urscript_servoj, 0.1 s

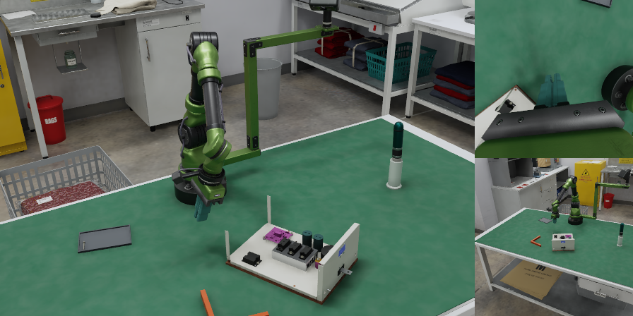R joints -9 14 -25 121 -27 66 -121, 280 -118 109, -23 -18 -96, -97 -2 23, 5. Camera 1417 -569 905, -79 40 -46, 47 88 -4
servoj([-0.1608, 0.2438, -0.4410, 2.1130, -0.4720, 1.1599, -2.1127])
rq_move(242)

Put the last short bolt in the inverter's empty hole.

servoj([-0.1527, 0.3040, -0.3665, 2.0190, -0.3565, 1.2054, -2.2123])
rq_move(240)
